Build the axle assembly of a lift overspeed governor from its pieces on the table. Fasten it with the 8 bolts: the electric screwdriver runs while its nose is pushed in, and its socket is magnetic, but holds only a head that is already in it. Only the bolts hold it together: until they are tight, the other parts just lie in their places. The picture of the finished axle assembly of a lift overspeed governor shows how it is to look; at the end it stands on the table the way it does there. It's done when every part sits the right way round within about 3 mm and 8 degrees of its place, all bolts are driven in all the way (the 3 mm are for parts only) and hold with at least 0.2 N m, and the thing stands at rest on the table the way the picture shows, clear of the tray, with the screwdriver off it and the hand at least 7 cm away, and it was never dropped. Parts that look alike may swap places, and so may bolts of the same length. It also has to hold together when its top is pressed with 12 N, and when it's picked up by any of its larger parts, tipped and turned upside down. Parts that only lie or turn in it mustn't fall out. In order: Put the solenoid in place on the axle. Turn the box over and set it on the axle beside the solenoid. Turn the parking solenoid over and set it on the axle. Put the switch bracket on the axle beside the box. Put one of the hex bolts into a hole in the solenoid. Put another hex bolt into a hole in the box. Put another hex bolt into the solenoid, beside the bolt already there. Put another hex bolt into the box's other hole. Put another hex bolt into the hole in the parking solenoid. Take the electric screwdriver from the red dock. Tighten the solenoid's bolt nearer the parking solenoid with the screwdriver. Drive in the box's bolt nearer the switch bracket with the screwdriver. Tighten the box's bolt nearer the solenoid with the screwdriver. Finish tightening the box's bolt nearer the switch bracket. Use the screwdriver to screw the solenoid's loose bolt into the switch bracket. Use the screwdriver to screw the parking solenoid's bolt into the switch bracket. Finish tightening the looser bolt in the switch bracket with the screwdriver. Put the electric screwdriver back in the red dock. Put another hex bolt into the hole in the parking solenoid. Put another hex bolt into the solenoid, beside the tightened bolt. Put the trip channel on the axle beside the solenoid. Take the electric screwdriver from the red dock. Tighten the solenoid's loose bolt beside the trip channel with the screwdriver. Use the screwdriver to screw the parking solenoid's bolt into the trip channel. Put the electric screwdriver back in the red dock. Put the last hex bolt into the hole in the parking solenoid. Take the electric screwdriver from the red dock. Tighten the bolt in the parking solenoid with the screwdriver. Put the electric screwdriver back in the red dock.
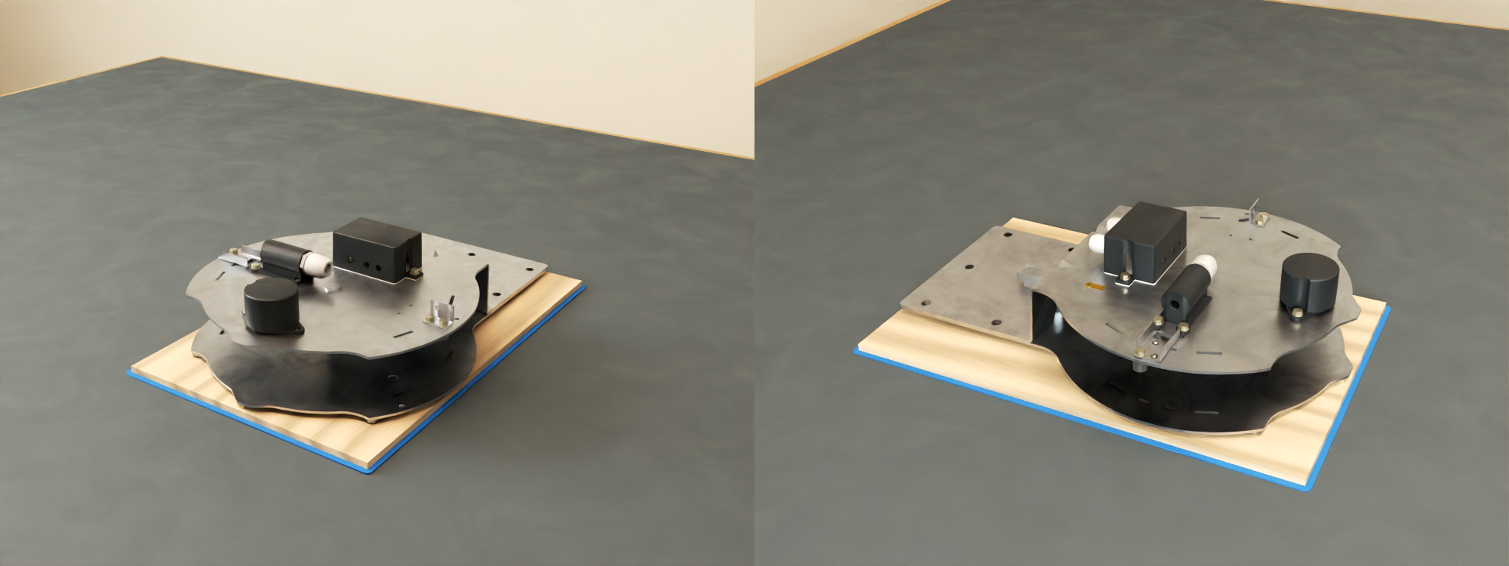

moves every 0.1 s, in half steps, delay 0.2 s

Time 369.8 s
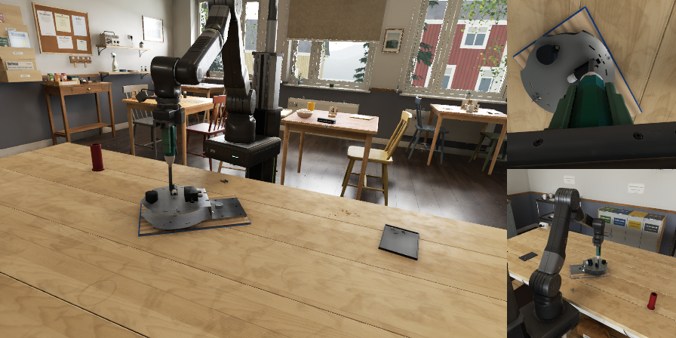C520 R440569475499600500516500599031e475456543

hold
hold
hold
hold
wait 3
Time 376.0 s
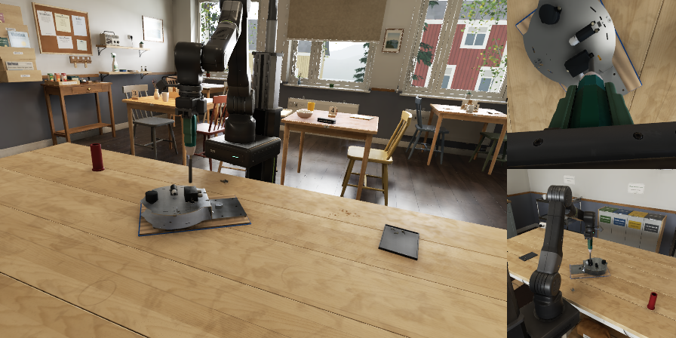C520 R457559470499600500516500599031e483453546

R496516505
R497522504
R499520503
R501514502
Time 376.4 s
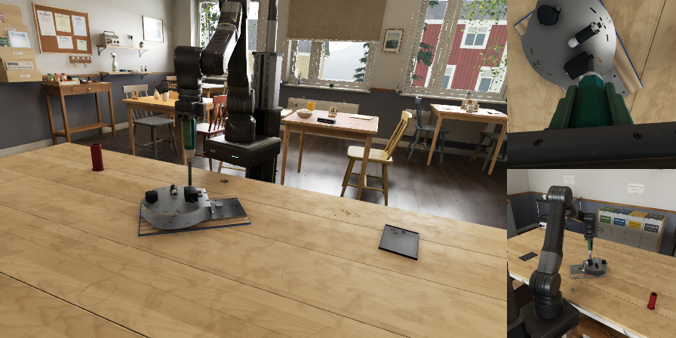C520 R457562470499600501516500599031e483454545

R500508500
R500506500
R499504503
R499502503
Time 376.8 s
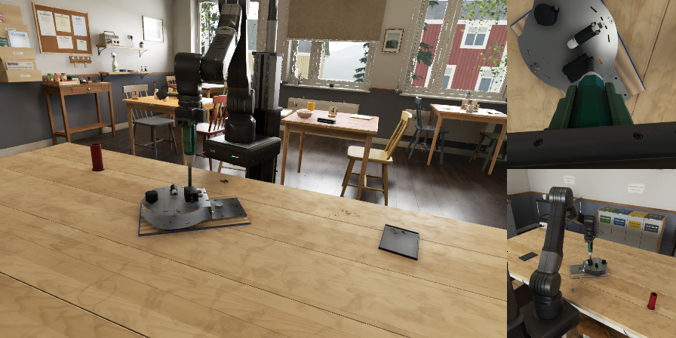C520 R457566470499600501516500599031e483455543

R499504503
R499506503
R499506503
R499506503
